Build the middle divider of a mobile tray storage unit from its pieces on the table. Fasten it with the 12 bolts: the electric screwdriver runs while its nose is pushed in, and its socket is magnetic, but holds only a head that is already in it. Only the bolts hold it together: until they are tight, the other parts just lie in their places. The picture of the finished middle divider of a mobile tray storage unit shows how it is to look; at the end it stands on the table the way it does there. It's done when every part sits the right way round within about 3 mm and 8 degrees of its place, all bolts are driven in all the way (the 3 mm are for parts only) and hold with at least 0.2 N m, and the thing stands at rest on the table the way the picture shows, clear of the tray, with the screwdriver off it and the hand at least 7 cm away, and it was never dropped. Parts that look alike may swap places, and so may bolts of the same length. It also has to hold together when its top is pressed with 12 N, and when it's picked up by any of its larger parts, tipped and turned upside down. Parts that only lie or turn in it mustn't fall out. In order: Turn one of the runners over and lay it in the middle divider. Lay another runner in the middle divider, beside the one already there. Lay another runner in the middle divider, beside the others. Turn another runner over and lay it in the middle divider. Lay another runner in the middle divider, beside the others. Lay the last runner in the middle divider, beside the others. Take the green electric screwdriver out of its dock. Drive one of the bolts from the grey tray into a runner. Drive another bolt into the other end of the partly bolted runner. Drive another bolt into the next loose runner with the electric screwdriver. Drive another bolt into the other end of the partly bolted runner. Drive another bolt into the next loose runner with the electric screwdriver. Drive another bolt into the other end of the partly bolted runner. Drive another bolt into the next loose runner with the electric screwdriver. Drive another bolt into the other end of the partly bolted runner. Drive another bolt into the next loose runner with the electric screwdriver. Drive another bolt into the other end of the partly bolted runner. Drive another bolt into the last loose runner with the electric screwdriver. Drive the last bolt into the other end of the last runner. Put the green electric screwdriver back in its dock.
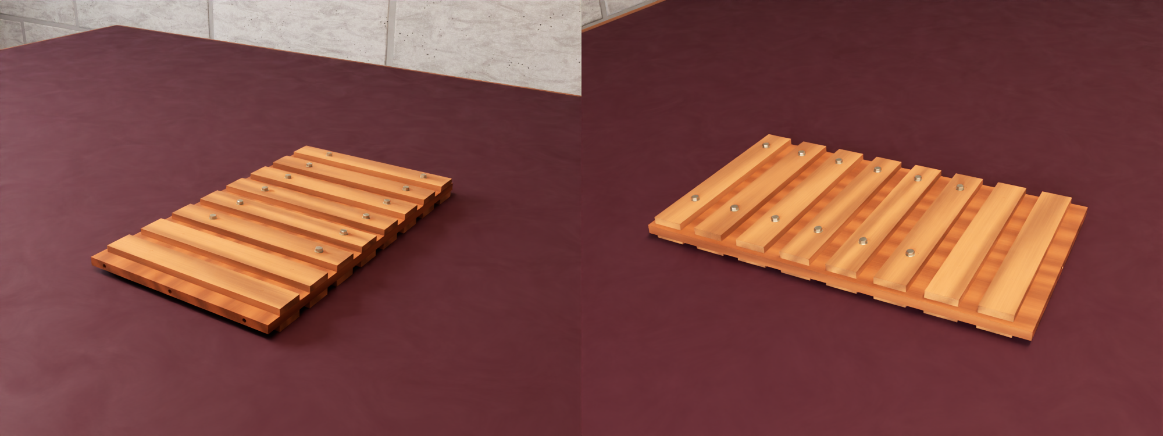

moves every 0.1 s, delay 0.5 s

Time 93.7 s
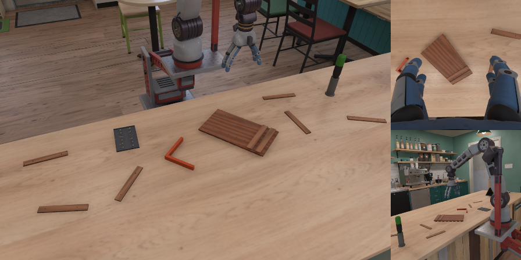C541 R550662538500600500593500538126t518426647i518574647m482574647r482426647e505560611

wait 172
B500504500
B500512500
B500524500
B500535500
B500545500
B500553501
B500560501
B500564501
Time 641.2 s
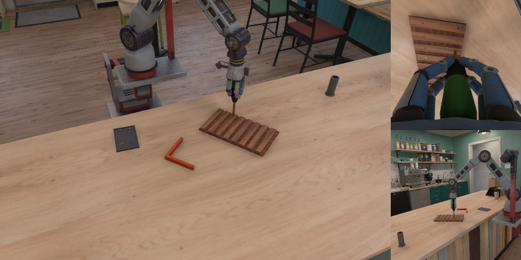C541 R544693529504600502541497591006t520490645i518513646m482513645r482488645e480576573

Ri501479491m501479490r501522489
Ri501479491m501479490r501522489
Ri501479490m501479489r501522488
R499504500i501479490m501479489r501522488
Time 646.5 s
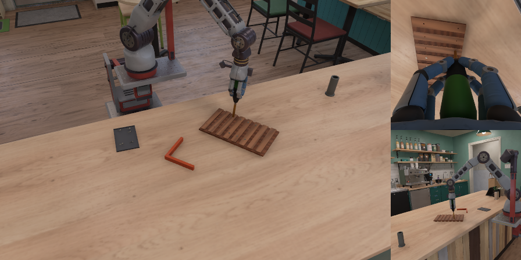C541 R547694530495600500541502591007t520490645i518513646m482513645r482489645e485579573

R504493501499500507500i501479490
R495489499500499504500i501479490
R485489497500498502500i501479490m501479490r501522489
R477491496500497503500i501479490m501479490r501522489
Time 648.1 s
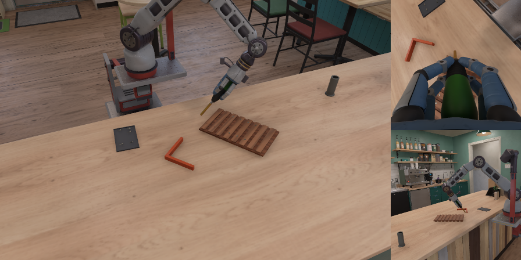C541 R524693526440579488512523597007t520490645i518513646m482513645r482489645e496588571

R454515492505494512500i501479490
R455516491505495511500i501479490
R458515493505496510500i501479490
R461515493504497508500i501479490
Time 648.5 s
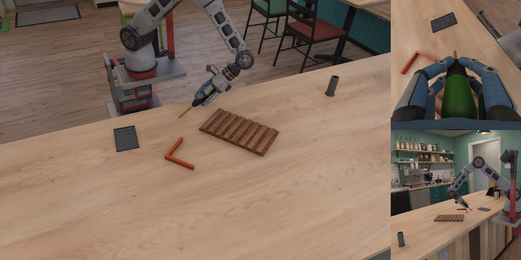C541 R504697523427567485495517599007t520490645i518513646m482513645r482488646e494589568

R467513495503497506500m501479489r501522488
R474512496502498505500m501479489r501522488
R482509497501499503500i501479490
R488508498501499502500i501479490
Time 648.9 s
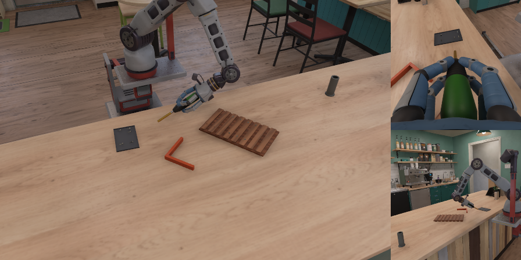C541 R484704519418554483484507599007t520490645i518513646m482513645r482488646e493592561

R492507499i501479490m501479490
R495507499i501479490m501479490
R497503500500500500500i501479490m501479490
R500501500i501479490
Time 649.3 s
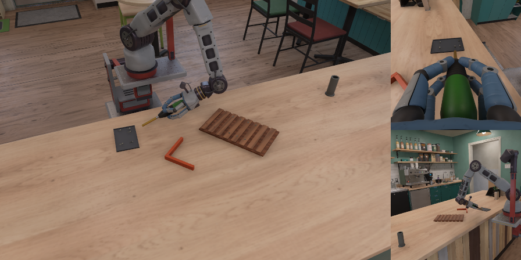C541 R470709516413546482480500598007t520490645i518513646m482513645r482488645e493596555

Ri501479490
Ri501479490
R500499500i501479490m501479490
Ri501479490m501479490
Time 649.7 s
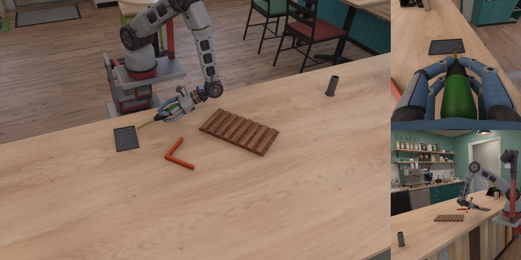C541 R466713516413545482479499598007t520490645i518513646m482513645r482488645e493598552

Ri501479490m501479490
Ri501479490m501479490
Ri501479490m501479490r501522489
Ri501479490m501479490r501522489
Ri501479490m501479490
Rm501479489r501522488
Rm501479489r501522488
Ri501479490m501479490r501522489
Ri501479490m501479490r501522489
Ri501479490m501479490r501522489
Rm501479489r501522488
Rm501479489r501522488
Ri501479490m501479490r501522489
Ri501479490m501480490r501522489
Ri501479490m501480490r501522489
R497499499m501479489r501522488
R495500499m501479489r501522488
R494500499501500500500i501479490m501480490r501522489
R495500499501499500500i501479490m501480490r501522489
R495500498i501479490m501480490r501522489
R495500499i501479490m501480490r501522489
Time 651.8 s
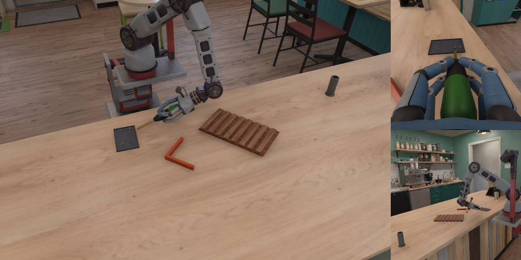C541 R466713515412545482479499598007t520490645i518513646m482513645r482488646e493599552

R495501499i501479490m501480490r501522489
R496502499i501479490m501480490r501522489
R496504499i501479490m501480490r501522489
R497504499r501522488
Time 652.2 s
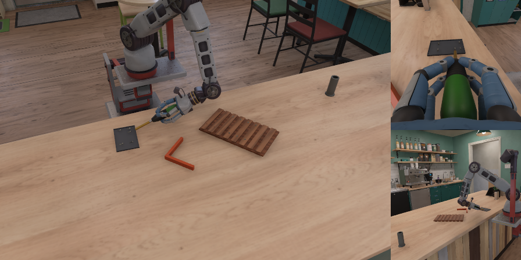C541 R463713515413545482479498598007t520490645i518513646m482513645r482488646e492598551

R496502499i501479490m501480490r501522489
R495500499i501479490m501480490r501522489
R494500499i501479490m501480490r501522489
R495500500i501479490m501480490r501522489
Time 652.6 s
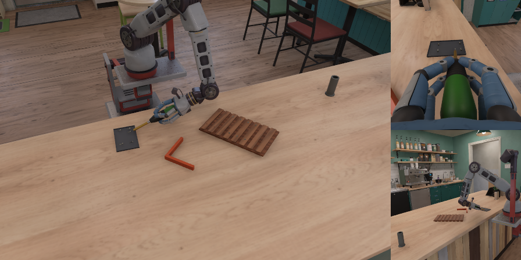C541 R461714514413545482478498598007t520490645i518513646m482513645r482488646e491599550

R495499500i501479490m501480490r501522489
R495499500m501480489r501522488
R494499500r501522488
R494499500i501479490m501480490r501522489
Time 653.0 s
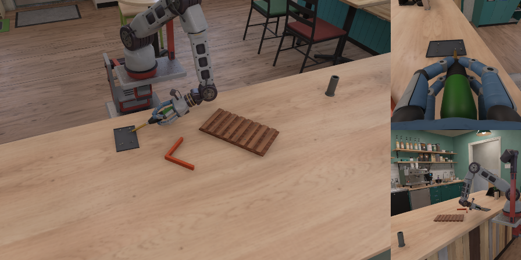C541 R459715514413545481478498598007t520490645i518513646m482513645r482488646e490599549

R494499500i501479490m501480490r501522489
R495500499i501479490m501480490r501522489
R495500498i501479490m501480490r501522489
R495499498i501479490m501480490r501522489
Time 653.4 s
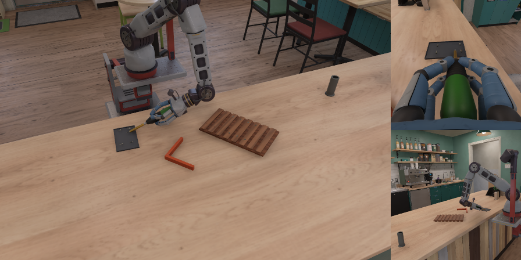C541 R457716514413545482478498598007t520490645i518513646m482513645r482488646e489599548

R495499498i501479490m501480490r501522489
R495499498i501479490m501480490r501522489
R494499498i501479490m501480490r501522489
R494499498i501479490m501480490r501522489
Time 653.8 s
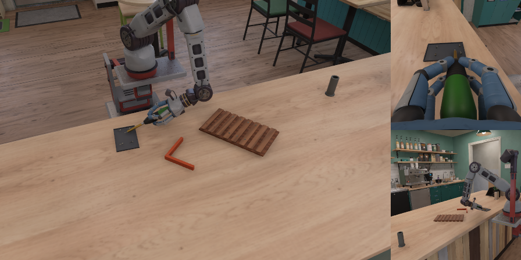C541 R454716514413545481478498598007t520490645i518513646m482513645r482488646e488598547

R495500498i501479490m501480490r501522489
R495499499i501479490m501480490r501522489
R495499499i501479490m501480490r501522489
R494499499i501479490m501480490r501522489
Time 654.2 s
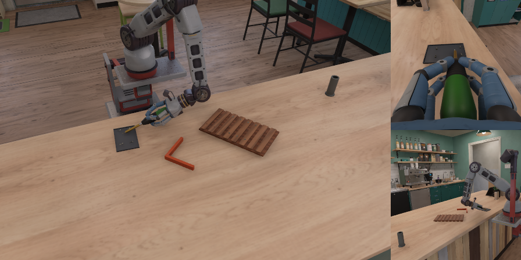C541 R452716513413545482478498598007t520490645i518513646m482513645r482488646e487598546

R494500498i501479490m501480490r501522488
R495499498i501479490m501480490r501522488
R496499499i501479490m501480490r501522489
R495499499i501479490m501480490r501522489
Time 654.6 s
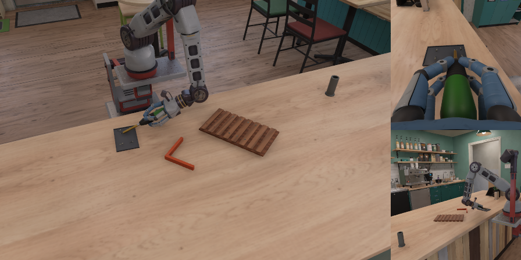C541 R450716512413545482478498598007t520490645i518513646m482513645r482488646e485598545

R496499499i501479489m501480490r501522488
R497499499i501479489m501480490r501522488
R498500499i501479489m501480490r501522488
R497500499i501479490m501480490r501522488
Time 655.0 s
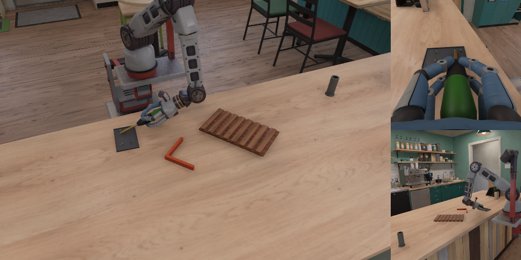C541 R447716511413545482478498598007t520490645i518513646m482513645r482488646e484598544

R497499500i501479490m501480490r501522488
R497499500i501479490m501480490r501522488
Ri501479490m501480490r501522488
R500499500i501479490m501480490r501522489
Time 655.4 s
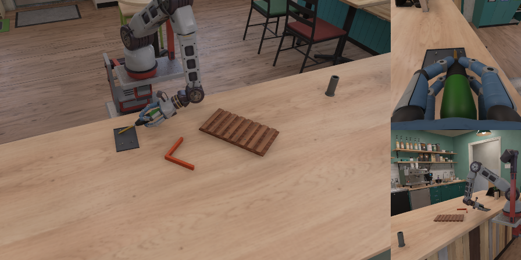C541 R446715511413545482478498598007t520490645i518513646m482513645r482488646e483597544

Ri501479490m501480490r501522489
Ri501479490m501480490r501522489
Ri501479490m501480490r501522489
Ri501479490m501480490r501522489
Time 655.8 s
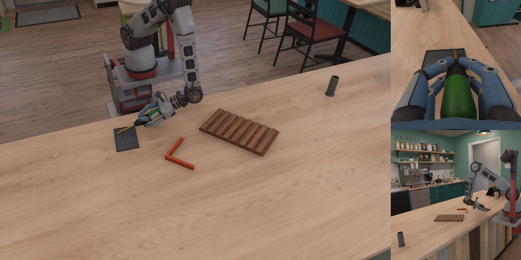C541 R444716510413545481478498598007t520490645i518513646m482513645r482488645e482597543

Ri501479489m501480490r501522488
Ri501479489m501480490r501522488
Ri501479490m501480490r501522489
R499498500i501479490m501480490r501522489
R499497500t497512494i501479490m501480490r501522489
R499496500i501479489m501480490r501522488
R500496500i501479489m501480490r501522488
R502496500i501479489m501480490r501522488
R505497501i501479489m501480490r501522488
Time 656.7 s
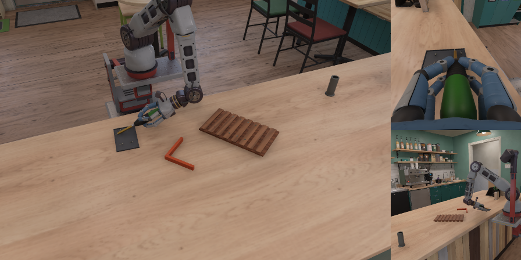C541 R444715510413545482478498598007t520490645i518513646m482513645r482488645e482597544

R508499502i501479490m501480490r501522488
R511499503i501479490m501480490r501522488
R511499503i501479490m501480490r501522488
R508499502i501479489m501480490r501522488
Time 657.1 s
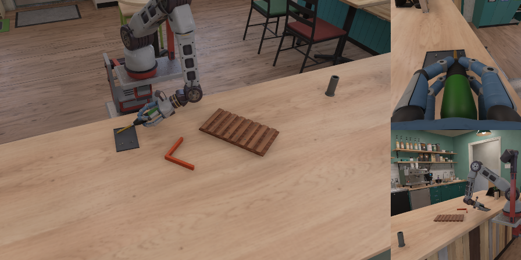C541 R444714510413545482478498598007t520490645i518513646m482513645r482488645e481596544

R504500501i501479489m501480490r501522488
Ri501479490m501480490r501522488
Ri501479490m501480490r501522488
Ri501479490m501480490r501522488
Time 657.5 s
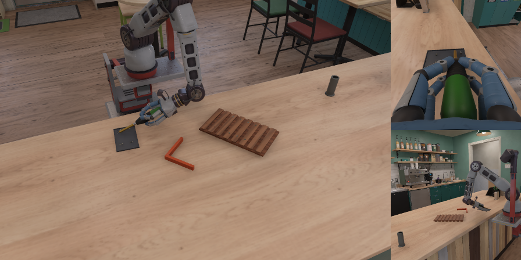C541 R447714511413545481478498598007t520490645i518513646m482513645r482488645e483596545

Ri501479490m501480490r501522488
Ri501479490m501480490r501522488
Ri501479490m501480490r501522488
Ri501479490m501480490r501522488
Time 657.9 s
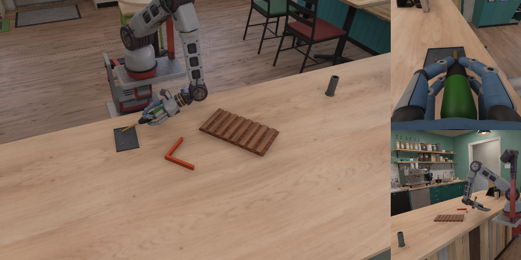C541 R449714512413545481478498598007t520490645i518513646m482513645r482488645e484596546

Ri501479490m501480490r501522488
Ri501479490m501480490r501522488
Ri501479490m501480490r501522488
Ri501479490m501480490r501522488
Ri501479490m501480490r501522488
Ri501479490m501480490r501522488
Ri501479490m501480490r501522488
Ri501479490m501480490r501522488
Ri501479490m501480490r501522488
Ri501479490m501480490r501522488
Ri501479490m501480490r501522488
R501497500i501479490m501480490r501522488
R502494500i501479490m501480490r501522488
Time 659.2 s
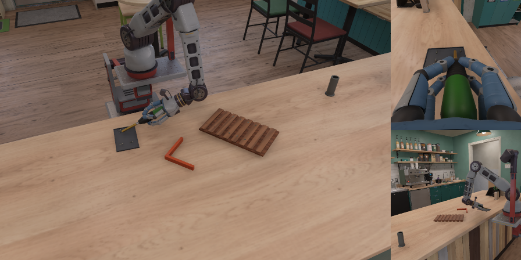C541 R449714512413545482478498598007t520490645i518513646m482513645r482488645e484596546

R503490500500500499500i501479490m501480490r501522488
R505487500500500498500i501479490m501480490r501522488
R511483500499501496500i501479490m501480490r501522488
R518481499498502495500i501479490m501480490r501522488
R527479499498502492500i501479490m501480490r501522488
R534479499498503490500i501479490m501480490r501522488
R539477499497504487500i501479490m501480490r501522488
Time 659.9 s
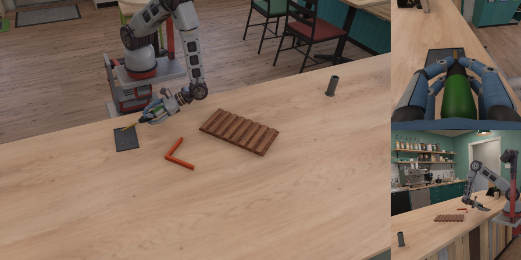C541 R450712512413545481478498598007t520490645i518513646m482513645r482488645e484595547

R542477498497505485500m501480490r501522488
R541477498497506483500i501479490m501480490r501522488
R538480496497506483500m501480490r501522488
R535481496497507483500m501480490r501522488
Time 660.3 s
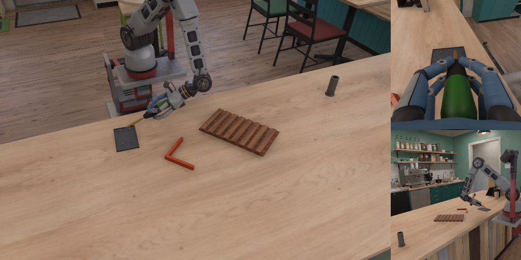C541 R457704512416552482480502598007t520490645i518513646m482513645r482488645e481588554

R533482496497507483500m501480490r501522488
R530483496498507482500i501478489m501480490r501522488
R529485496498508483500i501478489m501480490r501522488
R528488496499508483500i501479489m501480490r501522488
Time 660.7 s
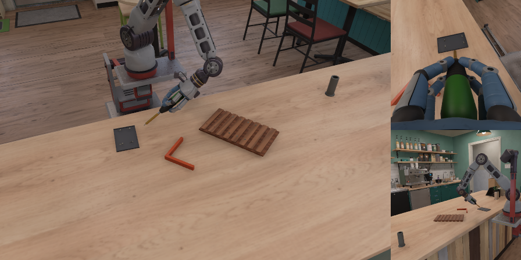C541 R475695511428567485488509599007t520490645i518513646m482513645r482488645e478580562

R527489495500508483500m501480490r501522488
R527490495500509483500m501480490r501522488
R528492495500509483500m501480490r501522488
R530493496501509483500m501480490r501522488
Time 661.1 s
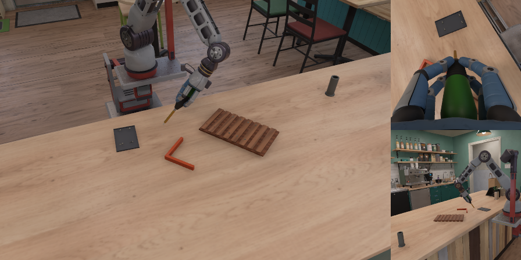C541 R489688510445583489501514599007t520490645i518513646m482513645r482488645e473575567

R532495495501509484500m501480490r501522488
R534498495502509485500m501480490r501522488
R535502496502508486500m501480490r501522488
R532504496502506488500m501480490r501522488
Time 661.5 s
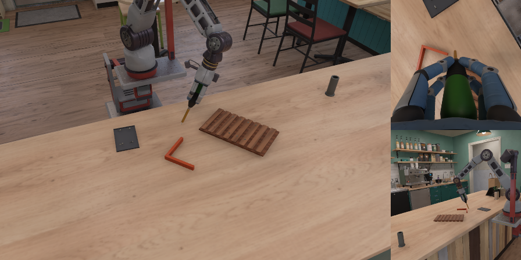C541 R502684508466594493517513598007t520490645i518513646m482513645r482488645e469573568

R528505497502505491500m501480490r501522488
R520507498501504494500m501480490r501522488
R513507499501503496500m501480490r501522488
R508507499501501497500m501480490r501522488
